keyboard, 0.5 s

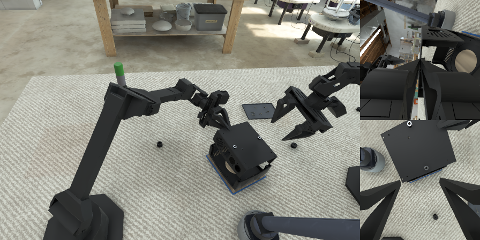R 316 431 382, -38 92 -6, -14 0 99, 66. L 180 479 421, 60 9 -79, -15 99 1, 1. Camera 625, 3 73 68, 100 -5 0

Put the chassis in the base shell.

L> a1 f7 x1
